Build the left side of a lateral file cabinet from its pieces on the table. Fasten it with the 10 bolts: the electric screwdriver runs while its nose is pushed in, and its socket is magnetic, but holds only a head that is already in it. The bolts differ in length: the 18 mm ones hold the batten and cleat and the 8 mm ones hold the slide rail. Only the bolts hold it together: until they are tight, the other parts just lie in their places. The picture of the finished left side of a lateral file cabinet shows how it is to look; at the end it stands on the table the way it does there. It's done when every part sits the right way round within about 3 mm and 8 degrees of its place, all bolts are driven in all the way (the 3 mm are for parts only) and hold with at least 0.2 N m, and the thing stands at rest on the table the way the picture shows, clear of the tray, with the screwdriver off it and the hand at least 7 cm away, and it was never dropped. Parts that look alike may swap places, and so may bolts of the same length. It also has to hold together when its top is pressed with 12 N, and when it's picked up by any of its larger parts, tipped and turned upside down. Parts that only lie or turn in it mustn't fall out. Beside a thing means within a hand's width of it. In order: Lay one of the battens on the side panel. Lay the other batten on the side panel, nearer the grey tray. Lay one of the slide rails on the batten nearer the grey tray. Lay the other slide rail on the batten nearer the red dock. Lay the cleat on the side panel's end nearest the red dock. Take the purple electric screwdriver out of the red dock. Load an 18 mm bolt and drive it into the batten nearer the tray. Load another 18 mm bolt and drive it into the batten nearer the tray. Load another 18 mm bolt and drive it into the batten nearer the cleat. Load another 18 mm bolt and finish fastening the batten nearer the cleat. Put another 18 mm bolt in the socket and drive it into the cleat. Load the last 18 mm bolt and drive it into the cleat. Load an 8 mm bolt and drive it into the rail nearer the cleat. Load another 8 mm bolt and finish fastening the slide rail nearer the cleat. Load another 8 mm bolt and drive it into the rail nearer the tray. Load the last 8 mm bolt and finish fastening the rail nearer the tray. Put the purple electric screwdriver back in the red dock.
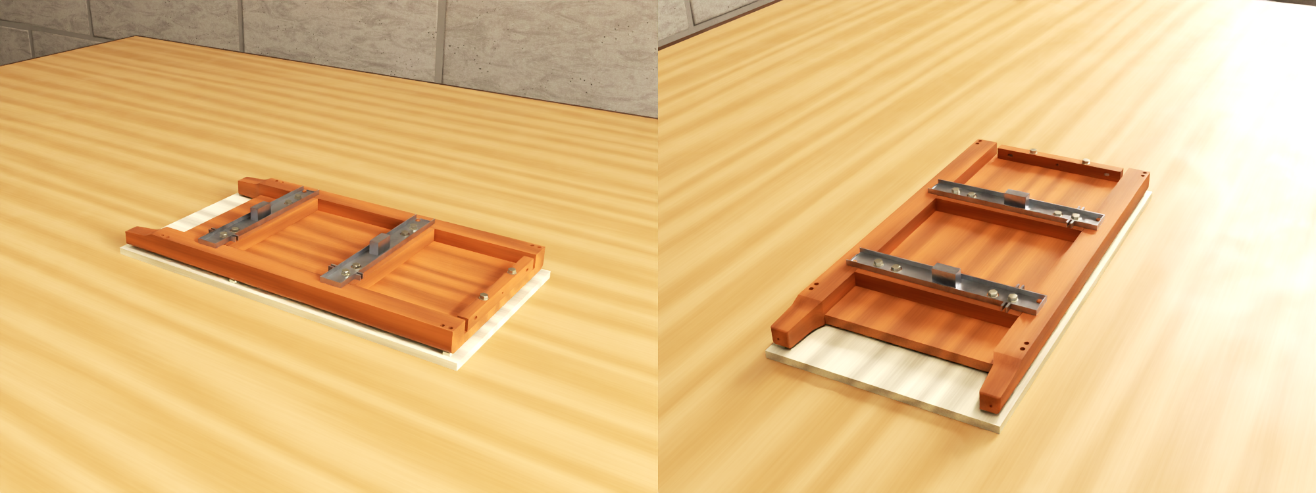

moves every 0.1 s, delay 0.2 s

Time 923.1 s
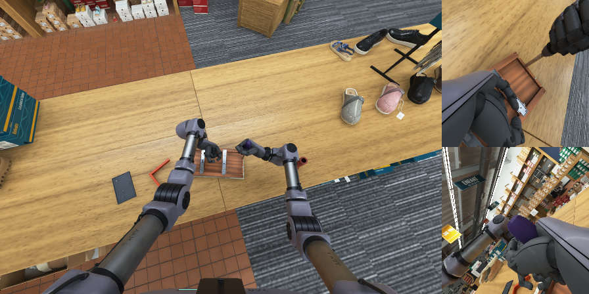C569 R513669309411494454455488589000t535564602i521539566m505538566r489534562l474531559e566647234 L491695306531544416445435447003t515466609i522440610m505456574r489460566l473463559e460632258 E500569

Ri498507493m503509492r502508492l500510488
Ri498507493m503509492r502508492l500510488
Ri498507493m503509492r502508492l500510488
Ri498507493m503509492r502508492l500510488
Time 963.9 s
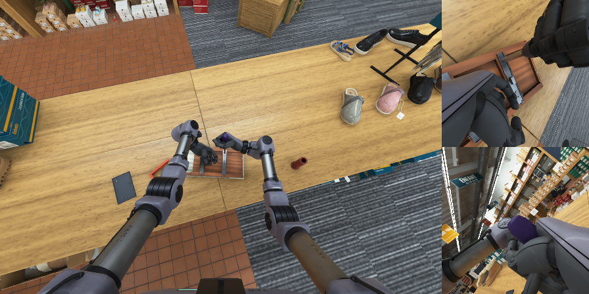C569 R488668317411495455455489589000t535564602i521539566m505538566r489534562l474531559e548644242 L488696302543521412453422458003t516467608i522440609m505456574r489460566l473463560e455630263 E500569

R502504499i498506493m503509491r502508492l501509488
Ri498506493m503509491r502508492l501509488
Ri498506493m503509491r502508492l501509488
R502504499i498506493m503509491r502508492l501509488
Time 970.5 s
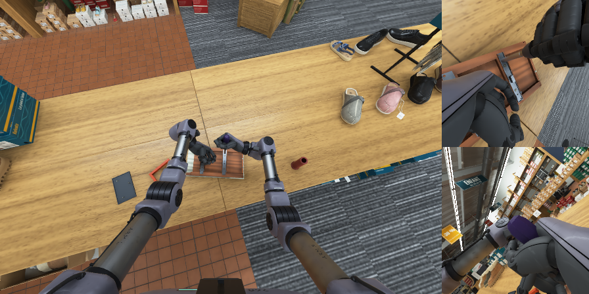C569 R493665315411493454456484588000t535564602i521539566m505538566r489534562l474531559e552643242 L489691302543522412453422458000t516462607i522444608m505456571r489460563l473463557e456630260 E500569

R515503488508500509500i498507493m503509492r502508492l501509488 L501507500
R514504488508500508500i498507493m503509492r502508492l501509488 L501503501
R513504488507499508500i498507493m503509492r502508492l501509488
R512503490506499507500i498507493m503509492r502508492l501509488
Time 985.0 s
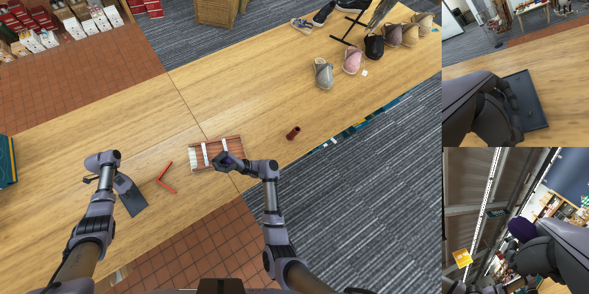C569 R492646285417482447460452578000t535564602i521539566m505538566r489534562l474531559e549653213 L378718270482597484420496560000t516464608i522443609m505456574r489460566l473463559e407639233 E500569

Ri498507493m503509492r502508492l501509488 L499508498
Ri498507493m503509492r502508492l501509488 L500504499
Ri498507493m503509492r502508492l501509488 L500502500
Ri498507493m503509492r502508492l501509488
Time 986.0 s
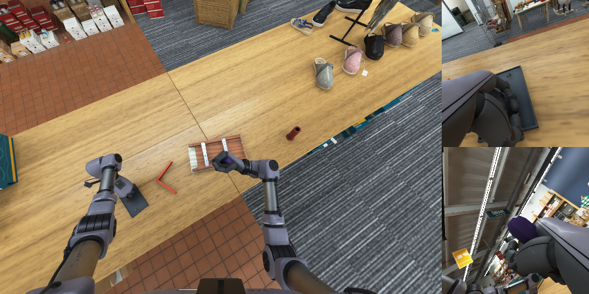C569 R492646285417482447460452578000t535564602i521539566m505538566r489534562l474531559e549653213 L377723267482597484420495560000t516462608i522444609m505456574r489460566l473463559e407639235 E500569

Ri498507493m503509492r502509492l501509488
Ri498506493m503509492r502508492l501509488 L500502499t500500499i500501498
Ri498506493m503509491r502508492l501509488 Lt501498498i500503497m500500497r500500497l500500498
Ri498507493m503509491r502508492l501509488 L500500500
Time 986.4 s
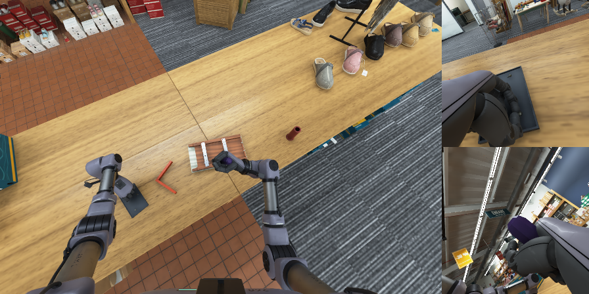C568 R489644286417482448461452579000t535564602i521539566m505538566r489534562l474531559e545651214 L374720270482597484421495561000t516459608i521448610m505456574r489460566l473463559e403637236 E500569

Ri498507493m503509491r502508492l501509488 L500498499m500500497r500500497l500500497
Ri498507493m503509492r502508492l501509488 L500496499m500500497r500500497
Ri498506493m503509492r502508492l501509488 L500493500i500503499m500500497l500500498
Ri498506493m503509492r502508492l501509488 L500491501m500500497r500500497l500500498
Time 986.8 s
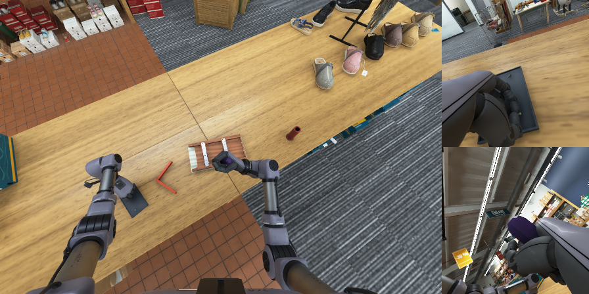C568 R489644286417482448461452579000t535564602i521539566m505538566r489534562l474531559e545651214 L373720269482597484421496561000t516459607i521448609m505456571r489460563l473463557e403637236 E500569

Ri498507493m503509492r502508492l501509488 L499493500m500500497r500499498l500500498
Ri498507493m503509491r502508492l501509488 L499497500m500500497l500499498
Ri498507493m503509491r502508492l501509488 Lr500499499
Ri498506493m503509491r502508492l501509488 Lr500499499
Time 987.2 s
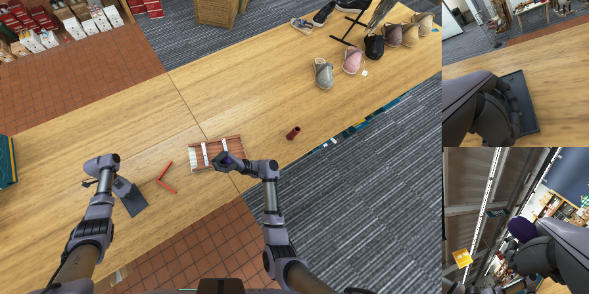C569 R492646284417482447460452578000t535564602i521539566m505538566r489534562l474531559e549653213 L377719267482597484420495560000t516460608i521448609m505456567r489460559l473463555e406639231 E500569

Ri498506493m503509492r502508492l501509488 Lt501497499l500499499
Ri498507493m503509492r502508492l501509488
Ri498507493m503509492r502508492l501509488
Ri498507493m503509491r502508492l501509488 Li500503498
Ri498506493m503509491r502508492l501509488
Ri498506493m503509491r502508492l501509488
Ri498507493m503509492r502508492l501509488
Ri498507493m503509492r502508492l501509488
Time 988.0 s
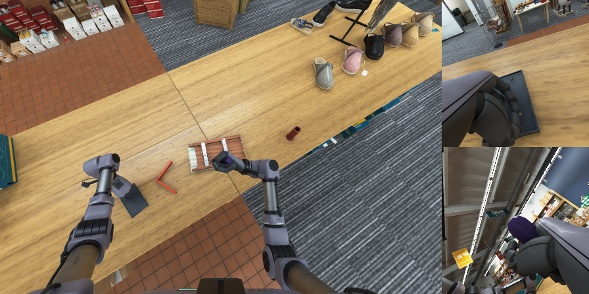C569 R492646284417482447460452578000t535564602i521539566m505538566r489534562l474531559e549653213 L377719267482597484420496560000t516459608i521448609m505456565r488458558l473461553e406639231 E500569

Ri498507493m503509492r502508492l501509488
Ri498506493m503509492r502508492l501509488
Ri498506493m503509491r502508492l501509488
Ri498507493m503509491r502508492l501509488
Ri498507493m503509491r502508492l501509488
Ri498507493m503509492r502508492l501509488
Ri498506493m503509492r502508492l501509488
Ri498506493m503509492r502508492l501509488
Ri498507493m503509491r502508492l501509488 L507494503500499500500
Ri498507493m503509491r502508492l501509488 L515486506501497501500
Ri498507493m503509491r502508492l501509488 L527483510504489502500
Ri498506493m503509492r502508492l501509488 L537485513506479502500
Ri498506493m503509492r502508492l501509488 L544485516506472500500
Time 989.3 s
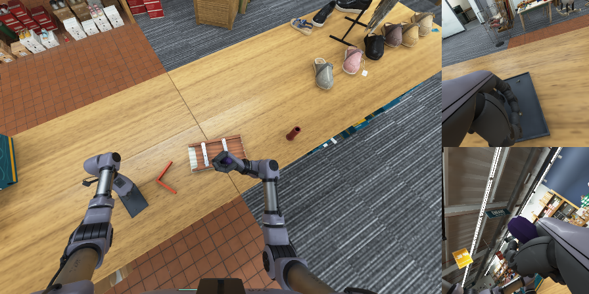C569 R493646285417482447460452578000t535564602i521539566m505538566r489534562l474531559e549653213 L381715269482597485418493557000t516459608i521448609m505456565r488458558l473461553e406640228 E500569

Ri498507493m503509492r502508492l501509488 L548485519506468497500
Ri498507493m503509492r502508492l501509488 L548486519504467495500
Ri498507493m503509491r502508492l501509488 L546488518502467493500
Ri498506493m503509491r502508492l501509488 L545490518500467490500
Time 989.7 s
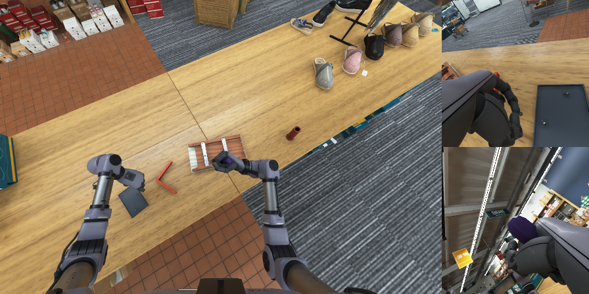C569 R492646285417482447460452578000t535564602i521539566m505538566r489534562l474531559e549653213 L400709276487598487402490518000t516459608i521448609m505456565r488458558l473461553e403642217 E500569

Ri498506493m503509491r502508492l501509488 L544491517499467488500
Ri498507493m503509492r502508492l501509488 L541492516498468487500
Ri498507493m503509492r502508492l501509488 L539494515496469486500
Ri498507493m503509492r502508492l501509488 L537495514494470484500
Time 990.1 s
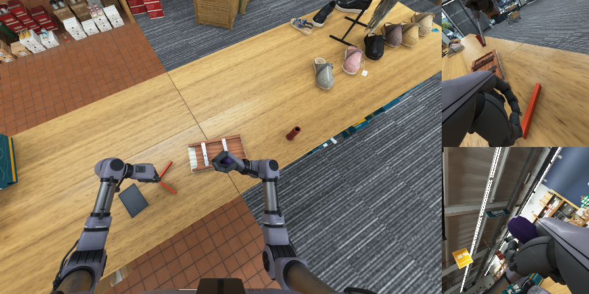C569 R492646285417482447460452578000t535564602i521539566m505538566r489534562l474531559e549653213 L420704284508598484404503471000t516459608i521448609m505456565r488458558l473461553e404642210 E500569

Ri498506493m503509491r502508492l501509488 L536494514494470483500
Ri498506493m503509491r502508492l501509488 L536495513493471482500
Ri498507493m503509491r502508492l501509488 L536495512492472481500
Ri498507493m503509492r502508492l501509488 L535497512492473480500
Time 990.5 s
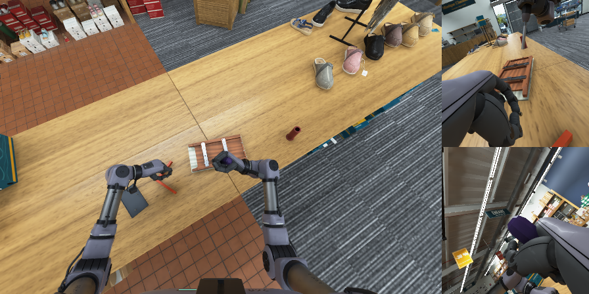C569 R492646284417482447460452578000t535564602i521539566m505538566r489534562l474531559e549653213 L437701290537592486429518432000t516459608i521448609m505456565r488458558l473461553e407644204 E500569

Ri498507493m503509492r502508492l501509488 L535498512492474479500
Ri498507493m503509492r502508492l501509488 L536499511491475478500
Ri498506493m503509492r502508492l501509488 L535499511490476478500
Ri498506493m503509491r502508492l501509488 L534499511490477477500
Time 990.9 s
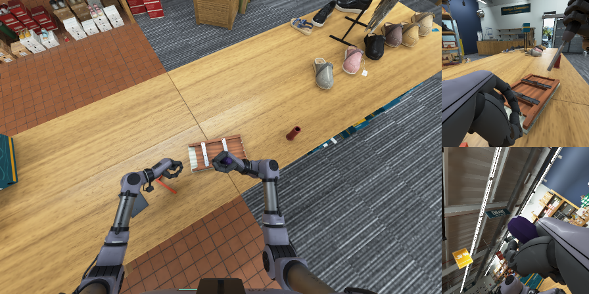C569 R492646284417482447460452578000t535564602i521539566m505538566r489534562l474531559e549653213 L454699295567574495467523408000t516459608i521448609m505456565r488458558l473461553e416648199 E500569

Ri498507493m503509491r502508492l501509488 L535498512490478476500
Ri498507493m503509491r502508492l501509488 L535499511490479476500
Ri498507493m503509492r502508492l501509488 L535499509491480476500
Ri498506493m503509492r502508492l501509488 L536499509491480475500
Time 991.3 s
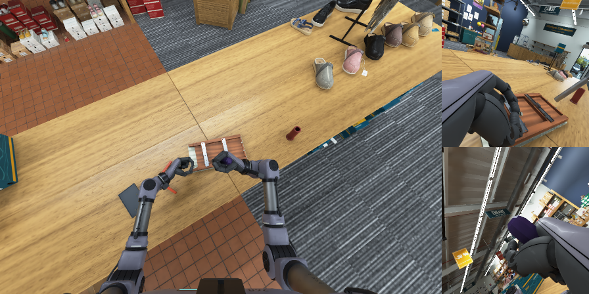C569 R492646284417482447460452578000t535564602i521539566m505538566r489534562l474531559e549653213 L470697301587547512506513401000t516459608i521448609m505456565r488458558l473461553e431652195 E500569

Ri498506493m503509492r502508492l501509488 L534500509492482477500
Ri498507493m503509491r502508492l501509488 L531500508494488484500
Ri498507493m503509491r502508492l501509488 L525500506497495493500
Ri498507493m503509491r502508492l501509488 L517500504
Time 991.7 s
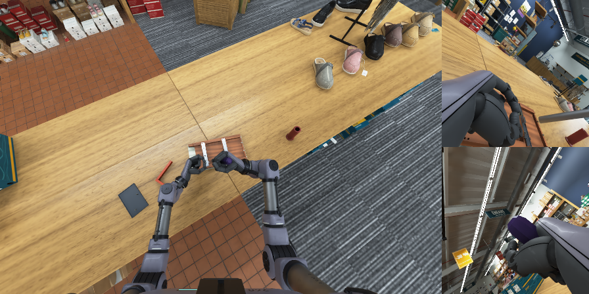C568 R489644286417482448461452579000t535564602i521539566m505538566r489534562l474531559e545651214 L482694308593518532533493406000t516459608i521448609m505456565r488458558l473461553e444651195 E500569

Ri498506493m503509492r502508492l501509488 L507500501
Ri498506493m503509492r502508492l501509488 L502500500
Ri498507493m503509492r502508492l501509488
Ri498507493m503509492r502508492l501509488 L500499500
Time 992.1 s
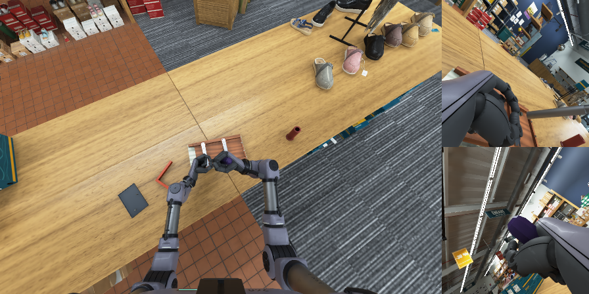C569 R492646284417482447460452578000t535564602i521539566m505538566r489534562l474531559e549653213 L491696307593515535536491407000t516459608i521448609m505456565r488458558l473461553e456653194 E500569

Ri498507493m503509491r502508492l501509488 L500499500
Ri498506493m503509491r502508492l501509488
Ri498506493m503509491r502508491l501509488
Ri498507493m503509492r502508491l501509488
Ri498507493m503509492r502508492l501509488
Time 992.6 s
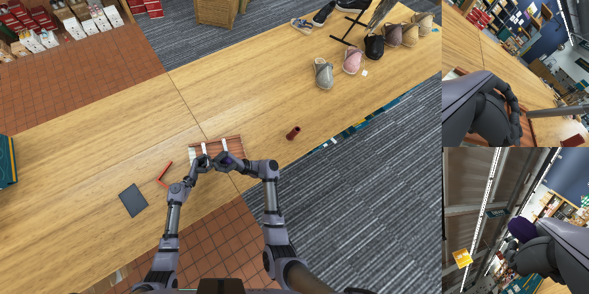C569 R492646284417482447460452578000t535564602i521539566m505538566r489534562l474531559e549653213 L491696307593516534536491407000t516459608i521448609m505456565r488458558l473461553e456653194 E500569

Ri498507493m503509492r502508492l501509488
Ri498507493m503509492r502508492l501509488
Ri498507493m503509492r502508492l501509488
Ri498506493m503509491r502508492l501509488
Ri498506493m503509491r502508492l501509488
Ri498507493m503509491r502508492l501509488
Ri498507493m503509492r502508492l501509488
Ri498507493m503509492r502508492l501509488
Ri498507493m503509492r502508492l501509488
Ri498507493m503509492r502508492l501509488
Ri498507493m503509492r502508492l501509488
Ri498507493m503509491r502508492l501509488
Ri498507493m503509491r502508492l501509488
Ri498507493m503509491r502508492l501509488
Ri498507493m503509492r502508492l501509488
Ri498507493m503509492r502508492l501510488
Ri498507493m503509492r502508492l501510488 Li500504498
Ri498507493m503509492r502508492l501509488
Ri498506493m503509492r502508492l501509488
Ri498506493m503509491r502508492l501509488
Ri498507493m503509491r502508492l501509488
Ri498507493m503509491r502508492l501509488
Ri498507493m503509492r502508492l501510488
Ri498507493m503509492r502508492l501510488
Ri498507493m503509492r502508492l501509488
Ri498507493m503509492r502508492l501509488
Ri498507493m503509491r502508492l501509488
Ri498507493m503509491r502508492l501509488
Ri498506493m503509491r502508492l501509488
Ri498507493m503509492r502508492l501510488
Ri498507493m503509492r502509492l501510488
Ri498507493m503509492r502509492l501509488
Ri498506493m503509492r502508492l501509488
Ri498506493m503509491r502508492l501509488
Ri498507493m503509491r502508492l501509488
Ri498507493m503509491r502508492l501509488
Ri498507493m503509492r502508492l501509488
Ri498506493m503509492r502508492l501509488
Ri498506493m503509492r502508492l501509488
Ri498507493m503509492r502508492l501509488
Ri498507493m503509491r502508492l501509488
Ri498507493m503509491r502508492l501509488
Ri498506493m503509491r502508492l501509488
Ri498506493m503509492r502508492l501509488
Ri498507493m503509492r502508492l501509488
Ri498507493m503509492r502508492l501509488
Ri498507493m503509491r502508492l501509488
Ri498506493m503509491r502508492l501509488
Ri498506493m503509491r502508492l501509488
Ri498507493m503509492r502508492l501509488
Ri498507493m503509492r502508492l501509488
Ri498507493m503509492r502508492l501509488
Ri498506493m503509491r502508492l501509488
Ri498506493m503509491r502508492l501509488
Ri498507493m503509491r502508492l501509488
Ri498507493m503509492r502508492l501509488
Ri498507493m503509492r502508492l501509488
Ri498506493m503509492r502508492l501509488
Ri498506493m503509492r502508492l501509488 Li500504497
Ri498507493m503509491r502508492l501509488
Ri498507493m503509491r502508492l501509488
Ri498507493m503509491r502508492l501509488
Ri498506493m503509492r502508492l501509488
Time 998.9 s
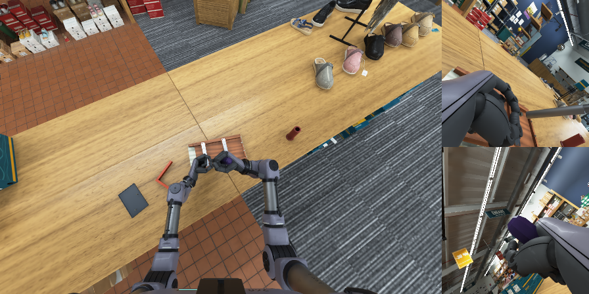C569 R492646284417482447460452578000t535564602i521539566m505538566r489534562l474531559e549653213 L491696307593516534536491407000t516459608i521448609m505456565r488458558l473461553e456653194 E500569

Ri498506493m503509492r502508492l501509488
Ri498507493m503509492r502508492l501509488
Ri498507493m503509491r502508492l501509488
Ri498507493m503509491r502508492l501509488
Ri498506493m503509491r502508492l501509488
Ri498506493m503509492r502508492l501509488
Ri498507493m503509492r502508492l501509488
Ri498507493m503509492r502508492l501510488
Ri498507493m503509492r502508492l501509488 L501500500
Ri498506493m503509491r502508492l501509488 L503499500
Ri498506493m503509491r502508492l501509488 L503498500
Ri498507493m503509491r502508492l501509488 L501498499
Ri498507493m503509492r502508492l501509488 L501498499
Ri498507493m503509492r502508492l501509488 L501498500
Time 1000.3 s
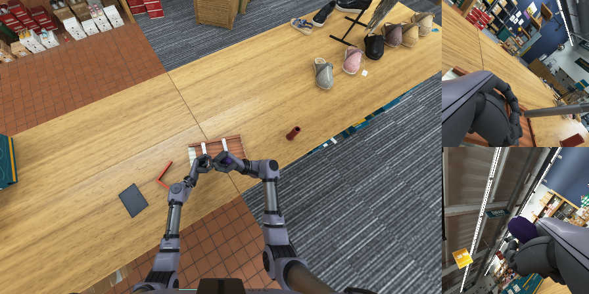C569 R493646284417482447460452578000t535564602i521539566m505538566r489534562l474531559e549653213 L492695307593516534536491407000t516459608i521448609m505456565r488458558l473461553e457652194 E500569

Ri498506493m503509492r502508492l501509488 L501498500t501498500
Ri498506493m503509491r502508492l501509488 L500498500
Ri498507493m503509491r502508492l501509488 L500498500
Ri498507493m503509491r502508492l501509488
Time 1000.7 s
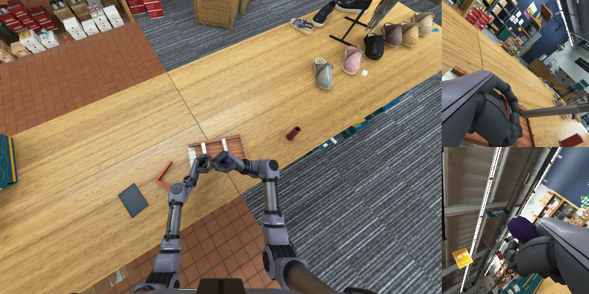C569 R492646285417482447460452578000t535564602i521539566m505538566r489534562l474531559e549653213 L492694307593516534536491407000t516459608i521448610m505456565r488458558l473461553e458652193 E500569

Ri498507493m503509492r502508492l501509488
Ri498506493m503509492r502508492l501509488
Ri498506493m503509492r502508492l501510488
Ri498507493m503509491r502508492l501509488
Ri498507493m503509491r502508492l501509488
Ri498507493m503509491r502508492l501509488
Ri498506493m503509492r502508492l501509488
Ri498506493m503509492r502508492l501509488
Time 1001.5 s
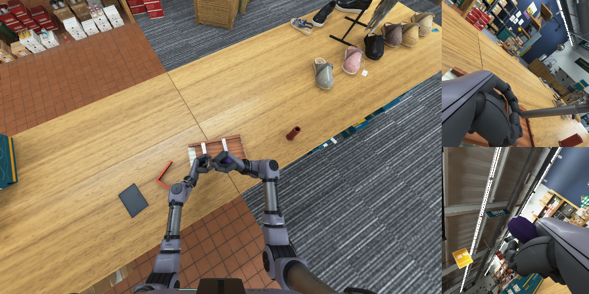C569 R492646284417482447460452578000t535564602i521539566m505538566r489534562l474531559e549653213 L492694307593516534536491407000t516459608i521448610m505456565r488458558l473461553e458652193 E500569

Ri498507493m503509492r502508491l501509488
Ri498507493m503509491r502508491l501509488
Ri498507493m503509491r502508492l501509488
Ri498506493m503509491r502508492l501510488
Ri498506493m503509492r502508492l501510488
Ri498507493m503509492r502508492l501509488
Ri498507493m503509492r502508492l501509488
Ri498507493m503509492r502508492l501509488 L501499500499505501500
Ri498507493m503509492r502508492l501510488 L501499501497510502500
Ri498506493m503509491r502508492l501510488 L500499502496513503500
Ri498506493m503509491r502508492l501509488 L500499502496514504500
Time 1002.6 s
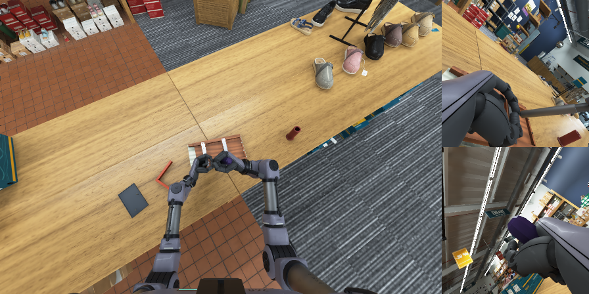C568 R489644286417482448461452579000t535564602i521539566m505538566r489534562l474531559e545651214 L490692308594517529530490405000t516459608i521448610m505456565r488458558l473461553e453650196 E500569

Ri498506493m503509491r502508492l501509488 L500499501496514505500
Ri498507493m503509492r502508492l501510488 L499499501496514504500
Ri498507493m503509492r502508492l501510488 L500500502496513504500
Ri498507493m503509492r502508492l501510488 L500500502495513504500
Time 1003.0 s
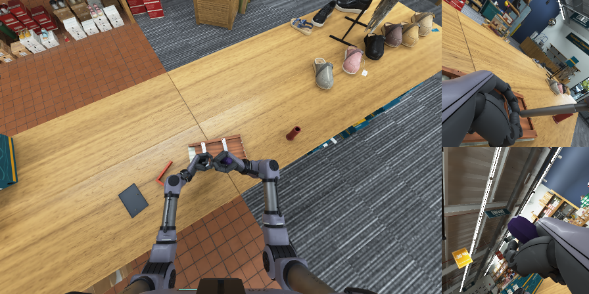C569 R493646284417482447460452578000t535564602i521539566m505538566r489534562l474531559e549653213 L493694306597524509513485402000t516459608i521448610m505456565r488458558l473461553e454653200 E500569

Ri498506493m503509492r502508492l501509488 L500499501495514504500
Ri498506493m503509491r502508492l501509488 L500499501496514504500
Ri498506493m503509491r502508492l501510488 L500499502496514504500
Ri498507493m503509491r502508492l501510488 L501499502496514504500
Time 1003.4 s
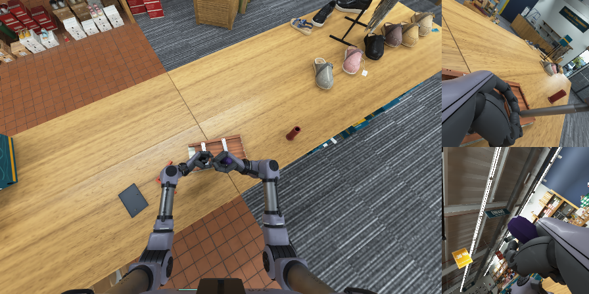C568 R489644286417482448461452579000t535564602i521539566m505538566r489534562l474531559e545651214 L490692307595529487493479403000t516459608i521448610m505456565r488458558l473461553e447651210 E500569

Ri498507493m503509492r502508492l501510488 L501499502496514504500
Ri498506493m503509492r502508492l501510488 L501499502496513504500
Ri498506493m503509492r502508492l501510488 L501500502496513504500
Ri498506493m503509491r502508492l501509488 L501499502496514504500
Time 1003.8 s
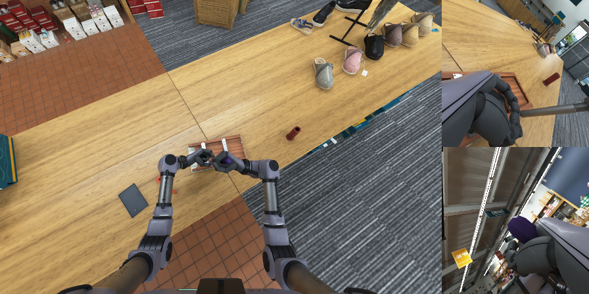C569 R492646285417482447460452578000t535564602i521539566m505538566r489534562l474531559e549653213 L493694306589533467476472407000t516459608i521448610m505456565r488458558l473461553e449653219 E500569

Ri498507493m503509491r502508492l501509488 L501499502496514504500
Ri498507493m503509491r502508492l501510488 L501500501496514504500
Ri498506493m503509492r502508492l501510488 L501500501496514505500
Ri498506493m503509492r502508492l501510488 L501499502496514505500
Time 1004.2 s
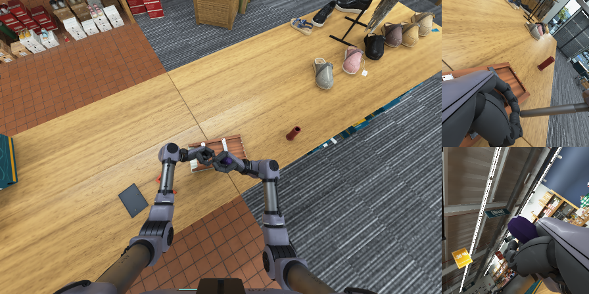C569 R492646285417482447460452578000t535564602i521539566m505538566r489534562l474531559e549653213 L493694306578535448459465416000t516459608i521448610m505456565r488458558l473461553e450651230 E500569

Ri498506493m503509492r502508492l501510488 L501499502496513504500
Ri498507493m503509491r502508492l501509488 L502500501496513504500
Ri498507493m503509491r502508492l501509488 L502500501496514504500
Ri498506493m503509491r502508492l501510488 L501499501496514504500
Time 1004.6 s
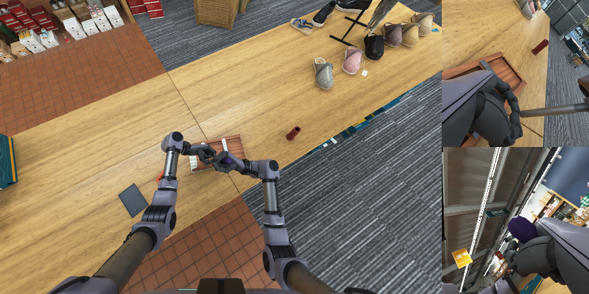C569 R492646285417482447460452578000t535564602i521539566m505538566r489534562l474531559e549653213 L492694305564535431446457428000t516459608i521448610m505456565r488458558l473461553e452646242 E500569

Ri498506493m503509492r502508492l501510488 L500499502497509503500
Ri498506493m503509492r502508492l501510488 L500501501
Ri498507493m503509492r502508492l501509488 L499503500
Ri498507493m503509492r502509492l501510488 L498504500
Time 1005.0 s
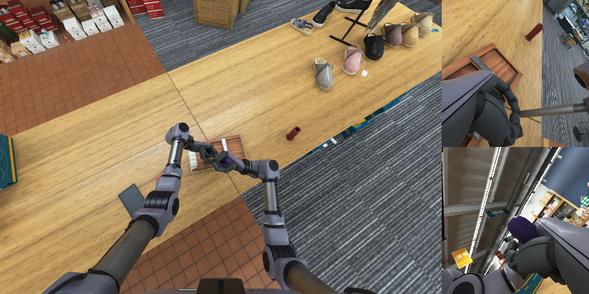C569 R492647285417482447460452578000t535564602i521539566m505538566r489534562l474531559e549653213 L492694305550533420437451440000t516459608i521448609m505456565r488458558l473461553e454640253 E500569

Ri498506493m503509491r502509492l501510488 L499503501
Ri498506493m503509491r502508492l501510488 Lt500497498i500503499
Ri498506493m503509491r502508492l501509488
Ri498507493m503509492r502508492l501509488 L500500500
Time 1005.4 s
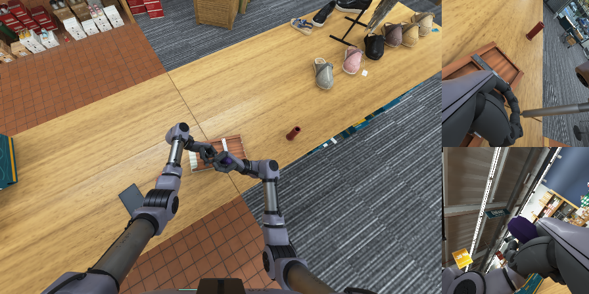C569 R492646284417482447460452578000t535564602i521539566m505538566r489534562l474531559e549653213 L492695306550534420437451440000t516459608i521449609m505456565r488458558l473461553e454639254 E500569

Ri498507493m503509492r502508492l501509488 Lt500497499
Ri498507493m503509492r502508492l501509488
Ri498506493m503509491r502508492l501509488
Ri498506493m503509491r502508492l501509488
Ri498507493m503509491r502508492l501509488
Ri498507493m503509492r502508492l501509488
Ri498507493m503509492r502508492l501509488
Ri498506493m503509492r502508492l501509488
Ri498506493m503509492r502508492l501509488
Ri498507493m503509491r502508492l501509488
Ri498507493m503509491r502508492l501509488
Ri498507493m503509491r502508492l501509488
Ri498506493m503509492r502508492l501509488
Ri498506493m503509492r502508492l501509488
Ri498507493m503509492r502508492l501509488
Ri498507493m503509492r502508492l501509488
Ri498507493m503509491r502508492l501509488
Ri498506493m503509491r502508492l501509488
Ri498506493m503509491r502508492l501509488
Ri498507493m503509492r502508492l501509488
Ri498507493m503509492r502508492l501509488
Ri498507493m503509492r502508492l501509488
Ri498507493m503509492r502508492l501509488
Ri498506493m503509491r502508492l501509488
Ri498506493m503509491r502508492l501509488
Ri498507493m503509491r502508492l501509488
Ri498507493m503509492r502508492l501509488
Ri498507493m503509492r502508492l501509488
Ri498507493m503509492r502508492l501509488
Ri498507493m503509492r502508492l501509488
Ri498506493m503509491r502508492l501509488
Ri498506493m503509491r502508492l501509488
Ri498507493m503509491r502508492l501509488 Lt501499499i500501499m500500501r500500501l500500501
Ri498507493m503509492r502508492l501509488 Lt500503500i500496500m500500505r500501504l500501504
Ri498507493m503509492r502508492l501509488 Lt500508501i501492501m500500506r500502507l500501505
Ri498507493m503509492r502508492l501509488 Lt500508501i501491501m500500506r500501507l500501505
